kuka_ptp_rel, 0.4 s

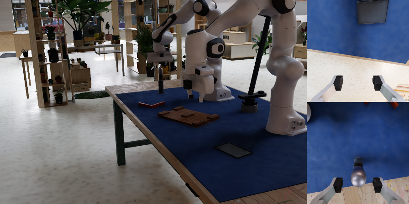R joints -32 -1 -23 136 17 62 -145, 343 -693 219, 7 37 -93, 98 -17 0, 56. L joints 14 4 -24 125 2 51 -1, 593 453 260, 0 0 -100, -17 98 0, 56. Camera 1181 1678 610, -30 -92 -26, -95 32 -3

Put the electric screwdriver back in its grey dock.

R: PTP_REL {A1 0.02, A2 -2.35, A3 0.05, A4 -1.33, A5 -1.38, A6 3.17, A7 1.82}
